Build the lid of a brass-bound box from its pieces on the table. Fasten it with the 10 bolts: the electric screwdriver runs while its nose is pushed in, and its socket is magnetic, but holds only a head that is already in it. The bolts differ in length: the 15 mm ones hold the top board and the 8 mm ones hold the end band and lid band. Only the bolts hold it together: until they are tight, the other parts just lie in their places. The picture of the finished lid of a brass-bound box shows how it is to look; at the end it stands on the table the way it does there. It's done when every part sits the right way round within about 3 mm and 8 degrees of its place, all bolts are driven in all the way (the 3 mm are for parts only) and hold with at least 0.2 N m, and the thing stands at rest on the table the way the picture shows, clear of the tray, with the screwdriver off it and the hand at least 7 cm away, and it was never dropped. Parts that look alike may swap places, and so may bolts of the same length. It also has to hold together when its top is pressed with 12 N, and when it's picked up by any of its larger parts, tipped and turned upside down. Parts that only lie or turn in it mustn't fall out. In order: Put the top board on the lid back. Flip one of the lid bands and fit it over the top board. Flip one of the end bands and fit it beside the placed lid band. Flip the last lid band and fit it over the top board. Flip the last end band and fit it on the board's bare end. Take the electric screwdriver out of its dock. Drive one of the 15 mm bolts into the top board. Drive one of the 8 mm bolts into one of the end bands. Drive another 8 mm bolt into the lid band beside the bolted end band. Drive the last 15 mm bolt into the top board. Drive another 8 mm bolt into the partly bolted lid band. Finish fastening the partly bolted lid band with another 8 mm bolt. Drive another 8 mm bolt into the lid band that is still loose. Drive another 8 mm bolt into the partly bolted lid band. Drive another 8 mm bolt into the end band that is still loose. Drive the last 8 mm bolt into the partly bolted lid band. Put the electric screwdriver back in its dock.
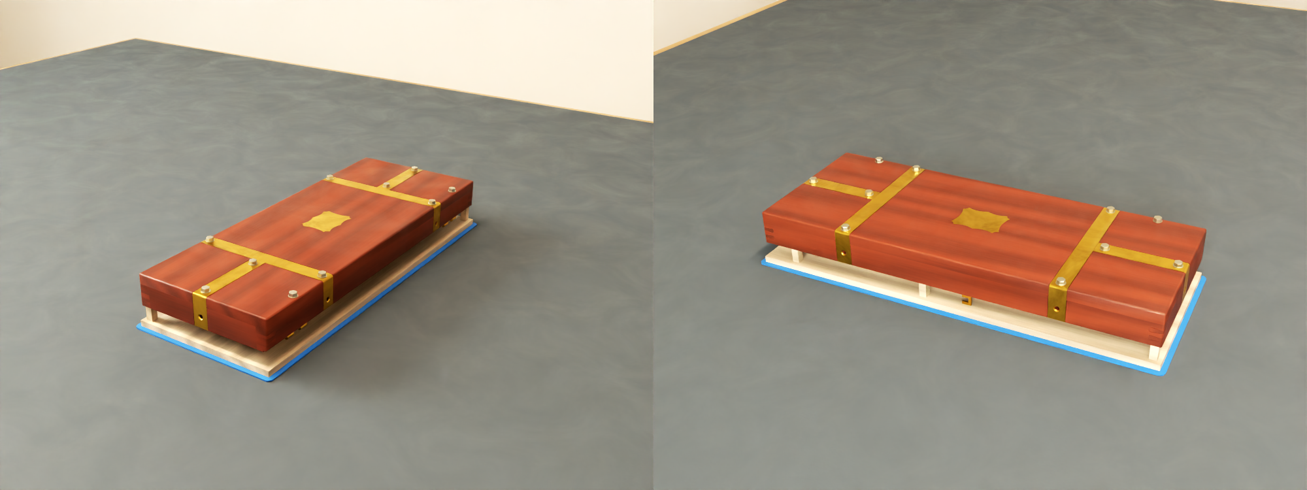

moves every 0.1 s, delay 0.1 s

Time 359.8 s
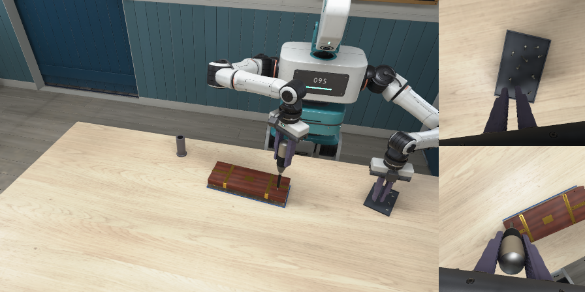C538 R555679455500600499440501580037e500625507 L650725455502600500596498471014e713673490

hold
hold
hold
hold
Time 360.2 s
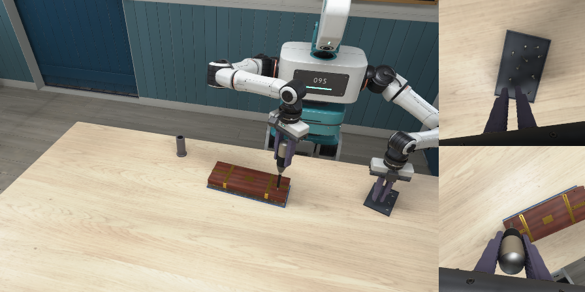C538 R555679455500600499440501580037e500625507 L650725455502600500596498471014e713673490

hold
hold
hold
hold
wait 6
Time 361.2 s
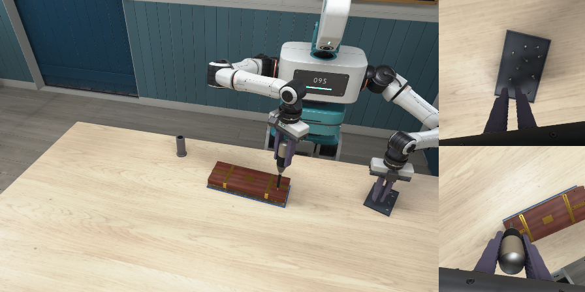C538 R555679455500600499440501580037e500625507 L649726455502600500596498471014e713673490

hold
hold
hold
hold
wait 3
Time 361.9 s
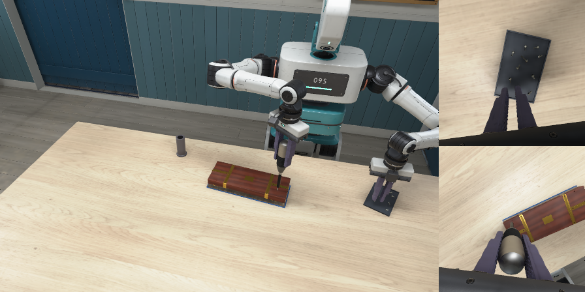C538 R555679455500600499440501580037e500625507 L649725455502600500596498471014e713673490

hold
hold
hold
hold
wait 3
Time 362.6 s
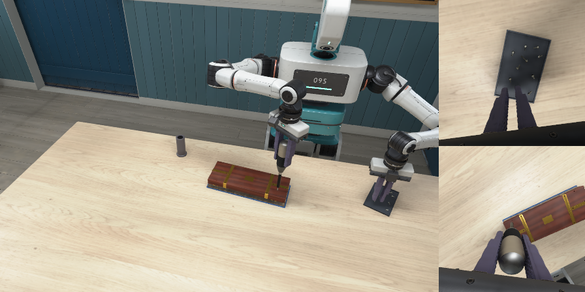C538 R555679455500600499440501580037e500625507 L650726455502600500596498471014e713673490

hold
hold
hold
hold
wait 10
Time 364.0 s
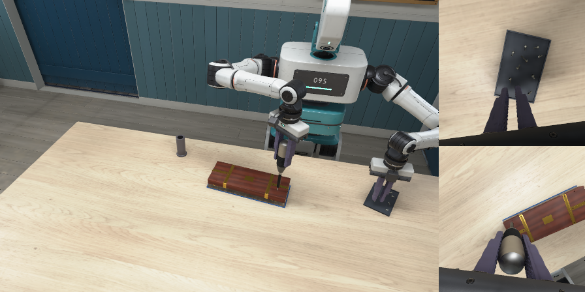C538 R555679455500600499440501580037e500625507 L649725455502600500596498471014e713673490

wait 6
R500500500
R500502500
R499507500
R499511500
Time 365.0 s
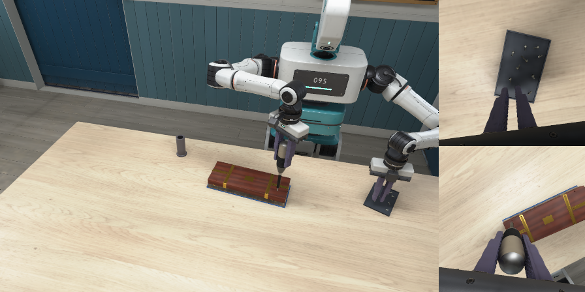C538 R555680455500600499440501580037e500625507 L650725455502600500596498471014e713673490

R499513500
R499511500
R500508500
R500505500
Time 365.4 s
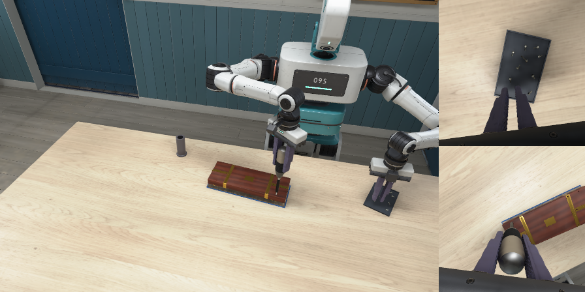C538 R554686455500600499440501580037e499628507 L649726455502600500596498471014e713673490

R500503500
hold
R500500500
hold
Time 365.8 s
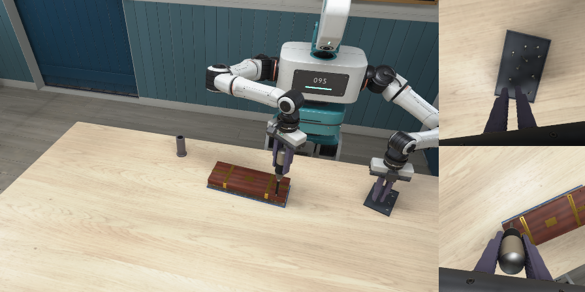C538 R554688455500600499440501580037e499629507 L649725455502600500596498471014e713673490

hold
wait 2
Re499506499
hold
R500500501
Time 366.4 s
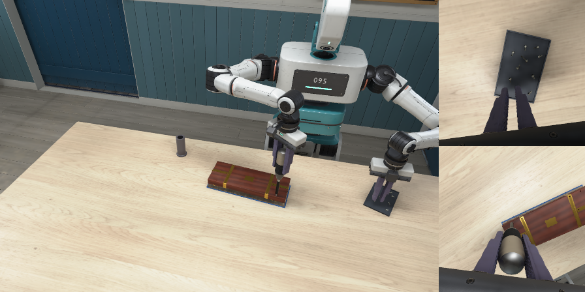C538 R554688455500600499440501580037e499630506 L650725455502600500596498471014e713673490

R500501501
R500502500
R500503500
R501504500
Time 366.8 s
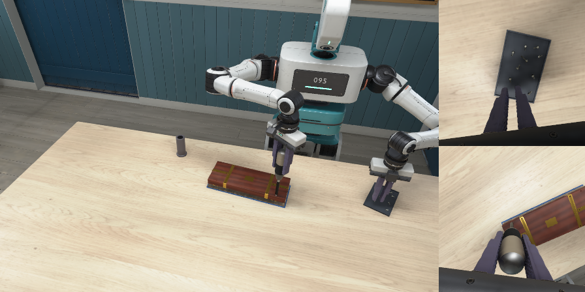C538 R554689455500600499440501580037e499631506 L650726455502600500596498471014e713673490

R501504500
R500505500
R500505500
hold
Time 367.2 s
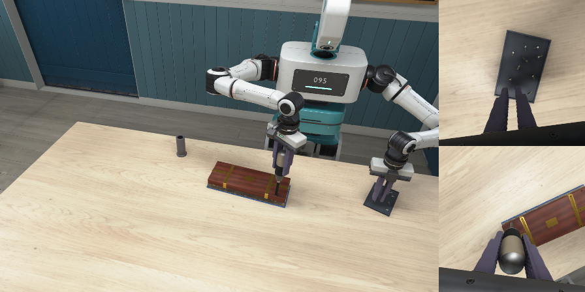C538 R554690455500600499440501580037e499632506 L650725455502600500596498471014e713673490

hold
hold
hold
hold
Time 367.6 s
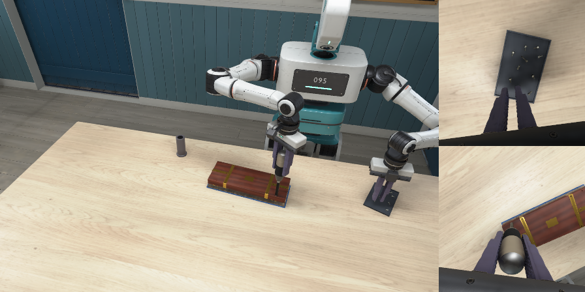C538 R554690455500600499440501580037e499632506 L650725455502600500596498471014e713673490

hold
R500504500
hold
hold
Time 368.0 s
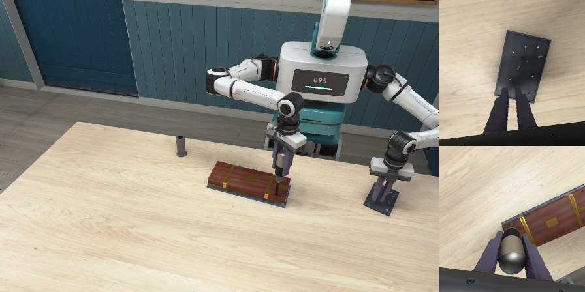C538 R554690455500600499440501580037e499632506 L650725455502600500596498471014e713673490

hold
hold
hold
R500504500
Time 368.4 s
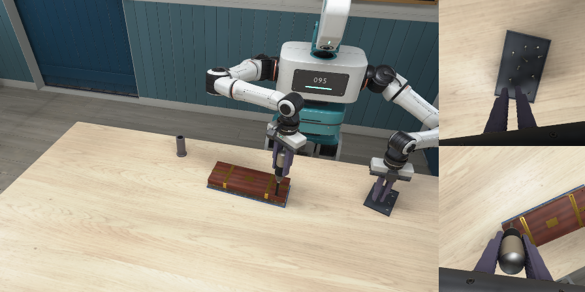C538 R554690455500600499440501580037e499632506 L650725455502600500596498471014e713673490

hold
hold
hold
hold
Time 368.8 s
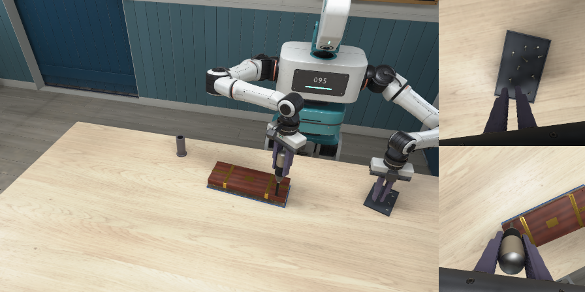C538 R554690455500600499440501580037e499632506 L650725455502600500596498471014e713673490

R500504500
hold
hold
hold
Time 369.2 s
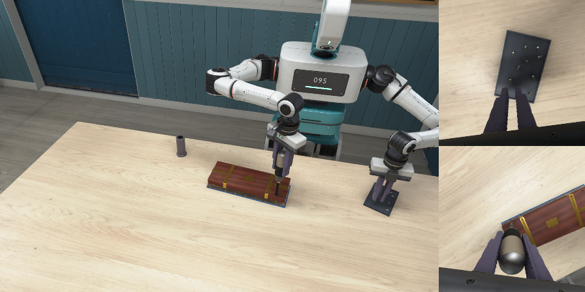C538 R554690455500600499440501580037e499632506 L650725455502600500596498471014e713673490

hold
R500504500
hold
hold
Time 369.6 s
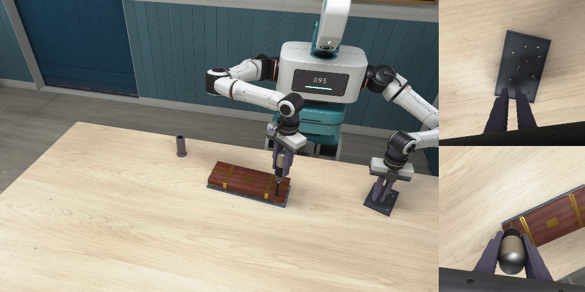C538 R554690455500600499440501580037e499632506 L650725455502600500596498471014e713673490

hold
hold
R500504500
hold
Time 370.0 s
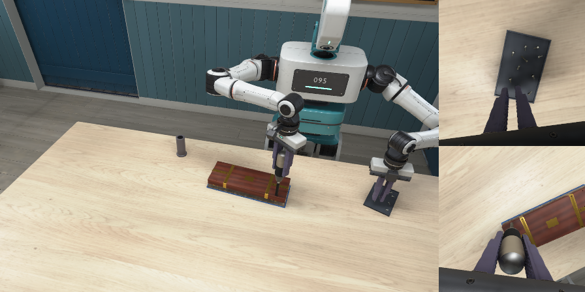C538 R554691455500600499440501580037e499632506 L650725455502600500596498471014e713673490

hold
hold
hold
R500504500
